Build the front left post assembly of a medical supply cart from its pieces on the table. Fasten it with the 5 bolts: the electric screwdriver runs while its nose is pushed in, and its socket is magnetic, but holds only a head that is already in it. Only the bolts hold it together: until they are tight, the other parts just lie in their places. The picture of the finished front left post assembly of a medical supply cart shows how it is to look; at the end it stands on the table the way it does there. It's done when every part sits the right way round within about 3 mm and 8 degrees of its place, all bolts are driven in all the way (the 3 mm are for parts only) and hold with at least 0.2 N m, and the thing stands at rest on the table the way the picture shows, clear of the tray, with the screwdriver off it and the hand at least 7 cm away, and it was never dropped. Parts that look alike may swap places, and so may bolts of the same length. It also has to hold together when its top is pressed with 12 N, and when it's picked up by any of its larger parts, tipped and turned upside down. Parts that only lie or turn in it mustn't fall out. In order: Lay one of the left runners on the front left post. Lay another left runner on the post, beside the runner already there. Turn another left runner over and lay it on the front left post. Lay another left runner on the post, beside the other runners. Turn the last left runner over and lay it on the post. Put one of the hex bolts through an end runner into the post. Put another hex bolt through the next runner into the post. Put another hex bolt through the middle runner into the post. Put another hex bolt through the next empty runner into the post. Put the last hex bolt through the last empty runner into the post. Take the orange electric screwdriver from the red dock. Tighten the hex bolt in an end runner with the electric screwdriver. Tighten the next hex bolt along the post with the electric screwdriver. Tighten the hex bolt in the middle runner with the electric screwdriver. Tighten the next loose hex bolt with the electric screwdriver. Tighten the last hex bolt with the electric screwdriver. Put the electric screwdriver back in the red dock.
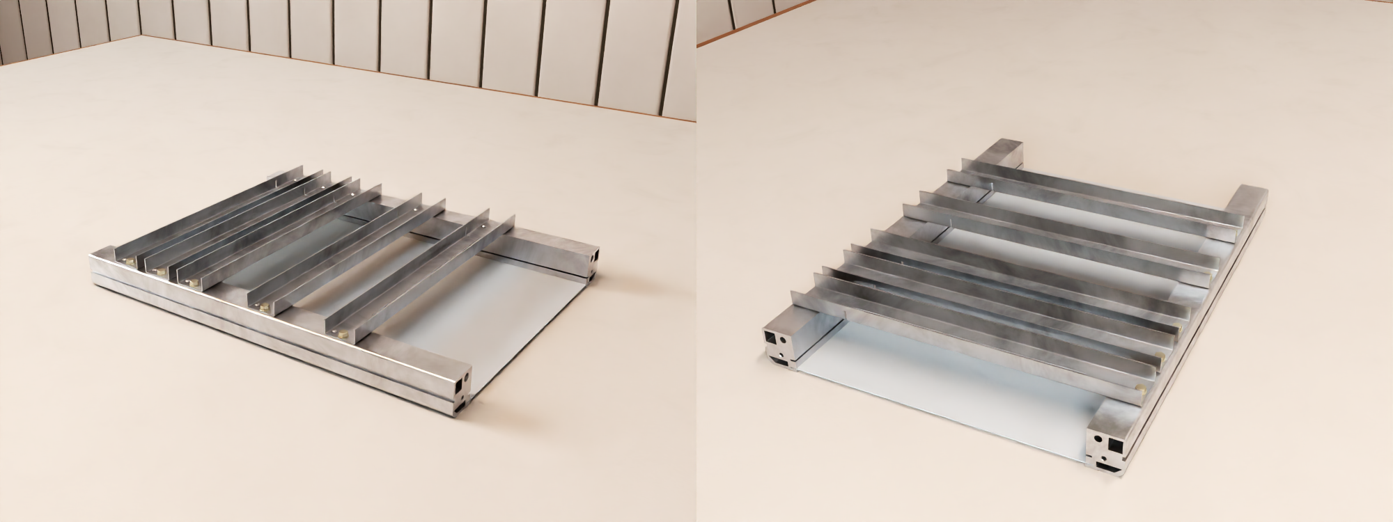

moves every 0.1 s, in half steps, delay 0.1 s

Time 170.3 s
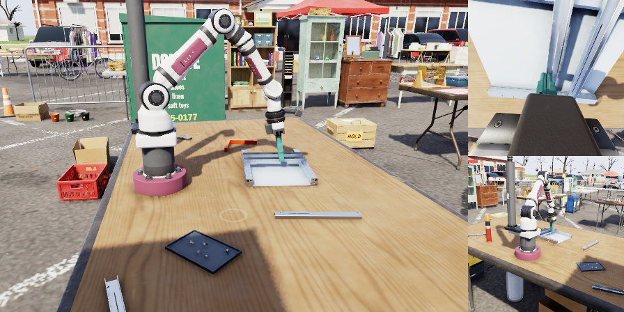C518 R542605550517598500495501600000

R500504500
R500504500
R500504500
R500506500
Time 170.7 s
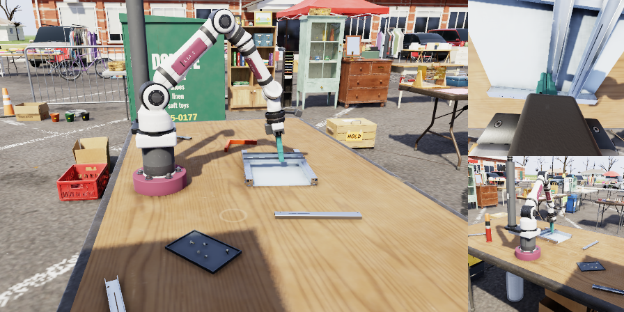C518 R543606550517598500496501600000

R500506500
R500500500
hold
hold
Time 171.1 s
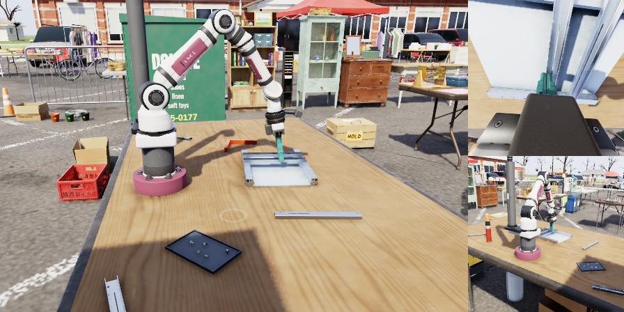C518 R543606550517598500496500600000

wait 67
R500500500500500500514
R500500500500500500510
hold
hold
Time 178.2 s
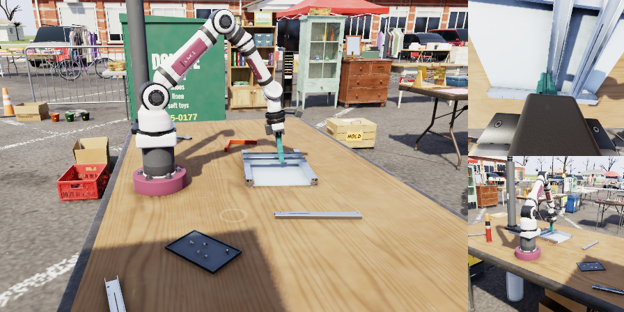C518 R543606550517598500496500600008

hold
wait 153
R500498500
R500494500
R500484500
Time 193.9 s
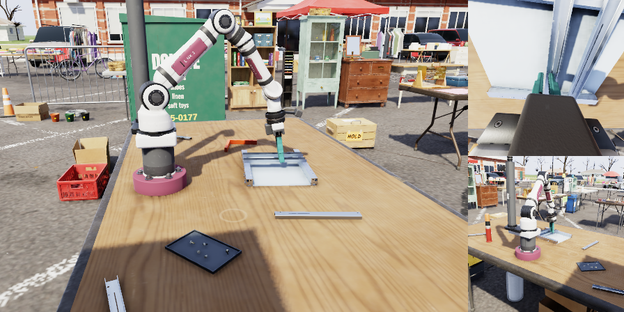C518 R543605550517598500496500600010

R500474500
R498466493499506502500
R496464486499514502521
R496468473499526502500
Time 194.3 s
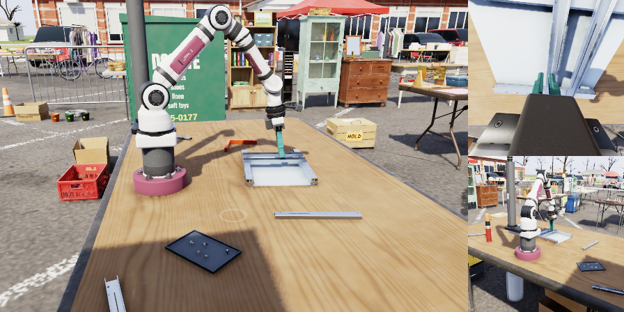C518 R542599549517599499500501600010

R495474460501540503500
R494482449501552503500
R494488445501560504500
R491492440501562504500
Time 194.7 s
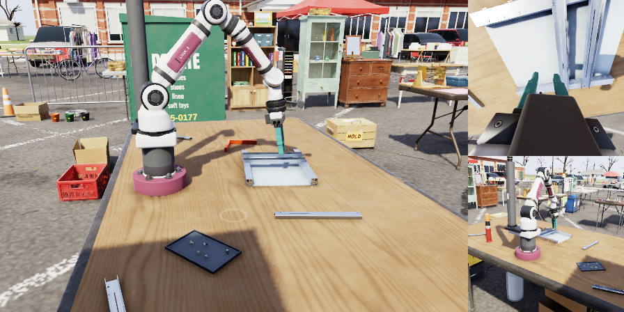C518 R541594537513599495540500592031

R490492437499562504500
R492494438499562504500
R491496440501564503500
R491498440501564503500
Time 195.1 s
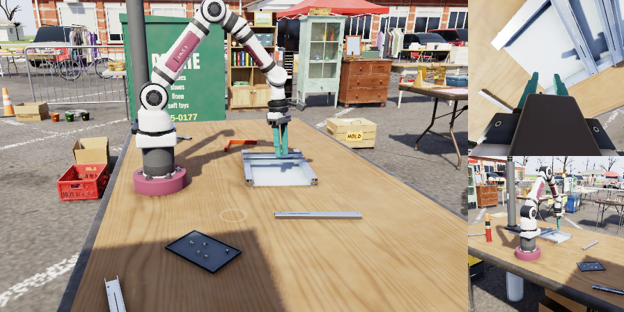C518 R540593526508599491573500569031

R493498440501564503500
R494500439501562503500
R494500439501562503500
R494500439501562503500
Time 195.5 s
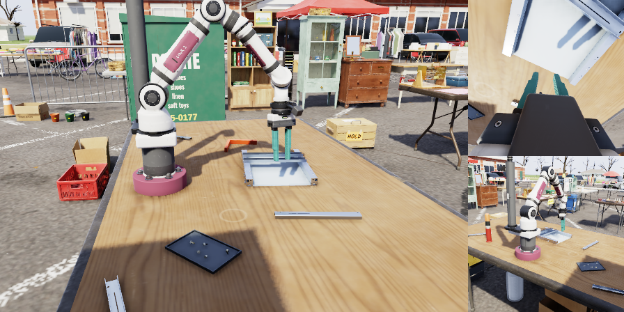C518 R538593511502600491597501524031

R491502440502562501500
R491502440502562501500
R491504440502562501500
R492504438502562501500
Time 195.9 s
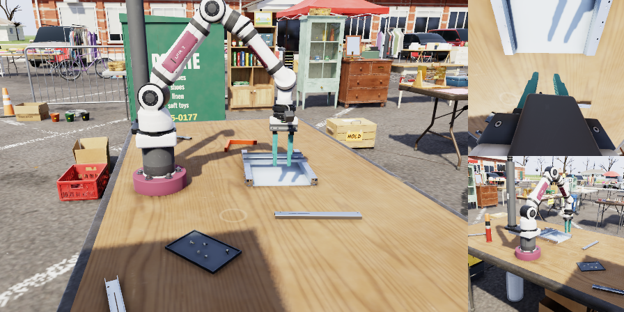C518 R537593500498600493599501484031

R494506439501564498500
R494506439501562498500
R494508439501562498500
R492510438501562498500
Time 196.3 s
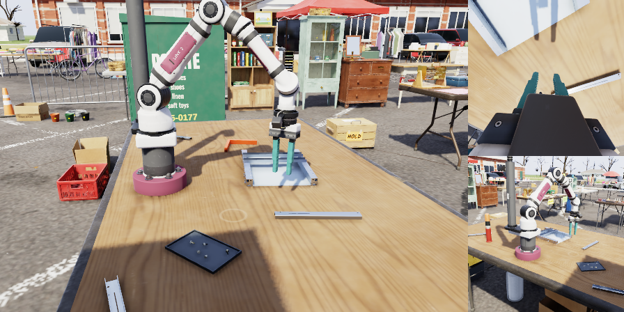C518 R535594487496600496581501442031

R491512440501562498500
R491512440501562498500
R491512440501562498500
R491512440501562498500
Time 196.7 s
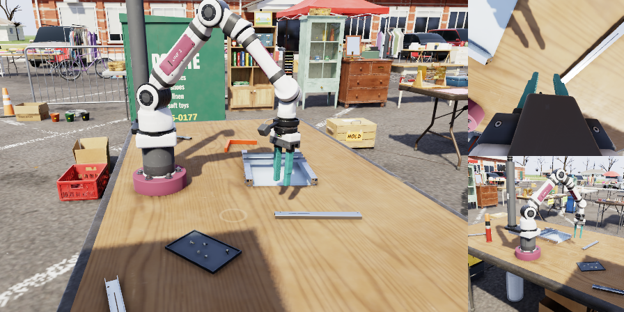C518 R533597474497600500547501412031

R493514440499560496500
R494518445499554497500
R494524456499546497500
R498530470499534497500
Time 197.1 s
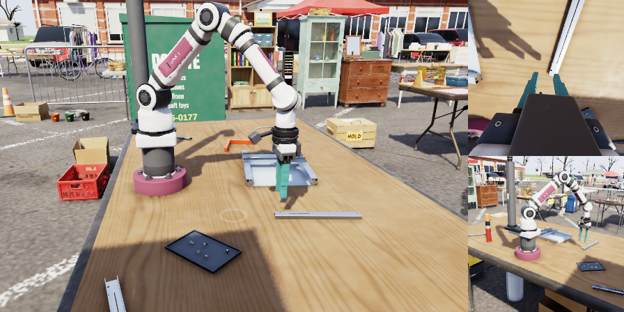C518 R531601463498600501509501400031

R498532480498520499500
R499528489498508499500
R499520496
R501510498
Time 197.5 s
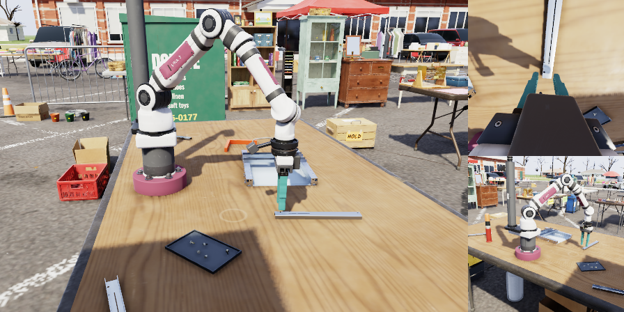C518 R531607460499600501499501400031

R500504500500500500500
hold
R500500500
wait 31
R500502500
R501506498
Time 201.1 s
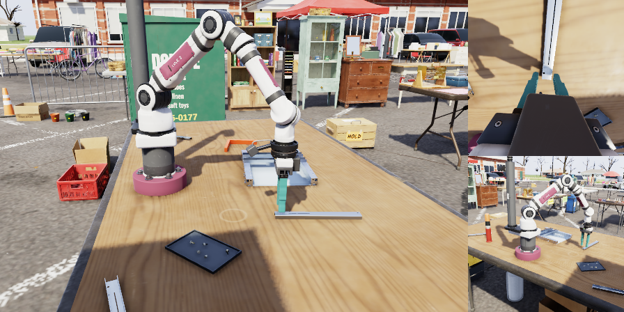C518 R531607460499600501499501400031

R501510496
R501514496
R501518496
R501520498
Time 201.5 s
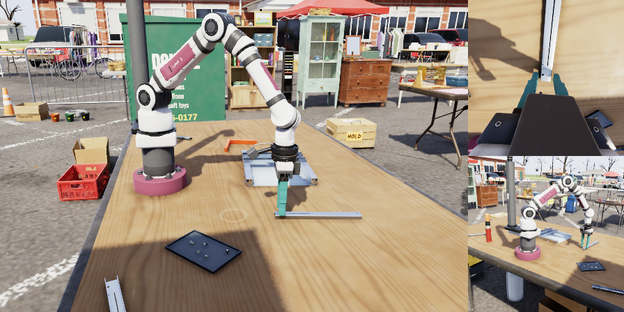C518 R531610460499600501499501400031

R500518500
R500512500
R500508500
hold
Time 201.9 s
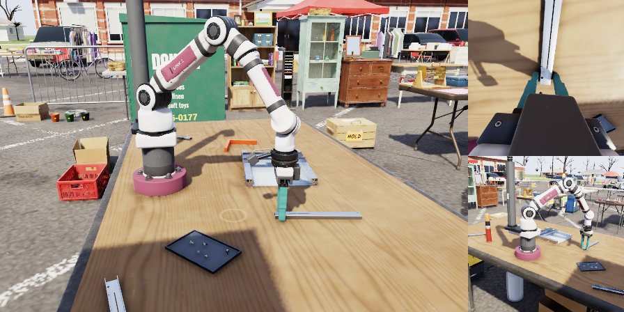C518 R531613459499600501499501400031

hold
R498500499500500500469
hold
R500500500
hold
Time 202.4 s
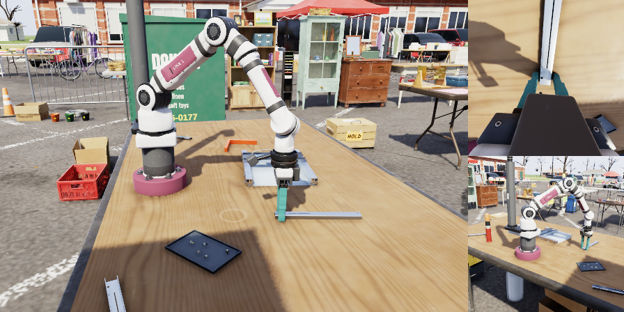C518 R531613459499600501499501400023

hold
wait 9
R500498500
R497492503
R487484506500496500500
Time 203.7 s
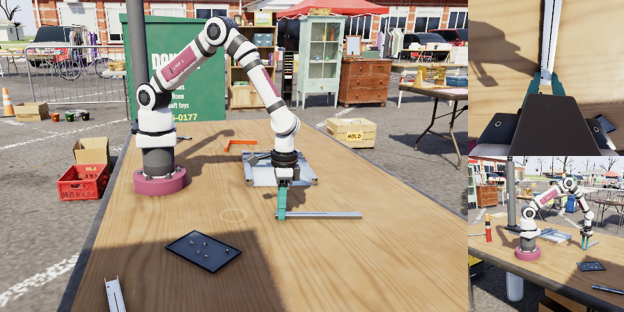C518 R531613460499600501499501400023

R469476515500490500500
R450476527500486500500
R429486539500480500500
R418498548501476503500
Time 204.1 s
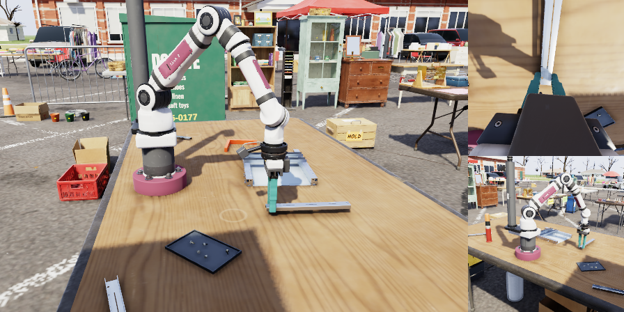C518 R521609465500600500510500400023

R421510545501476503500
R433518536501480503500
R456520523502486501500
R476518513500492500500
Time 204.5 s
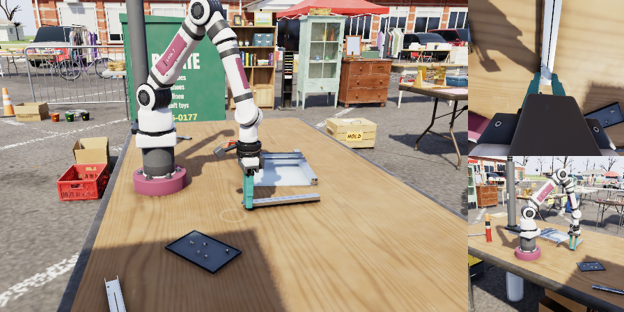C518 R508611472500600501524501403023

R490512505
R497506501
hold
hold
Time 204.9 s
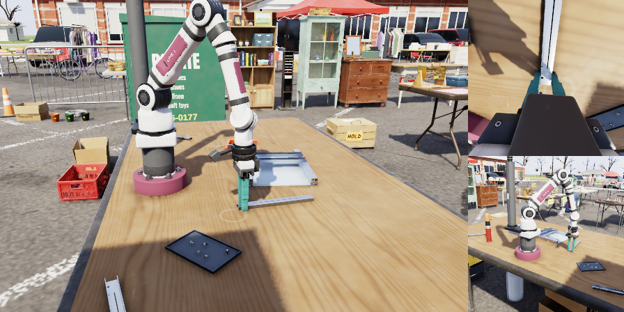C518 R506613473499600500525500403023

hold
hold
hold
hold
R500500500500500500508
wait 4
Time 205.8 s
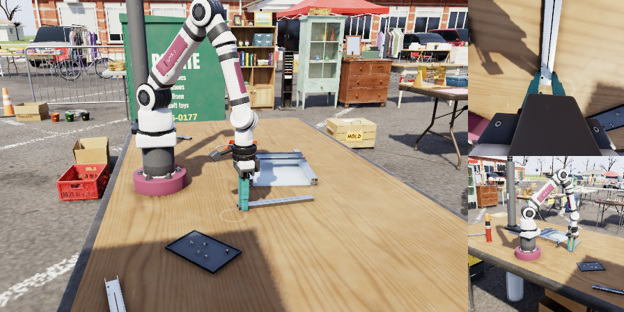C518 R506613473499600500525500403023

hold
hold
R500500500500500500508
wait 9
R500494500
R498482499
R497466501501500498500
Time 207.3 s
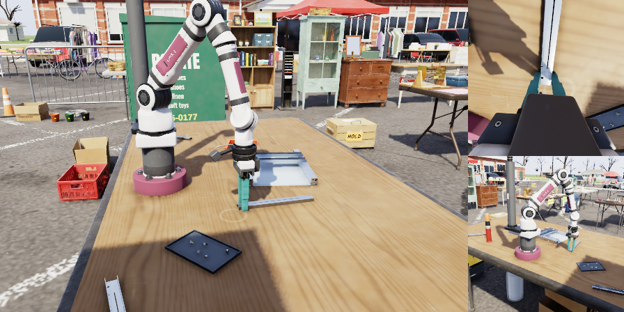C518 R506612473499600500525500403023

R497450501502500494500
R496436499503500492500
R492428497503500492500
R492424497503500491500
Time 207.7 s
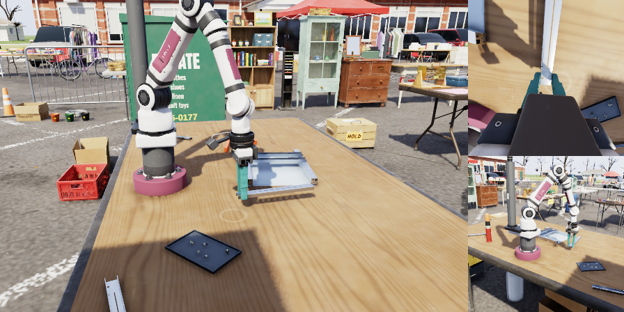C518 R506601473504600501525500403023

R491422497504500489500
R491420495505500487500
R489422496505500485500
R487424495505500485500
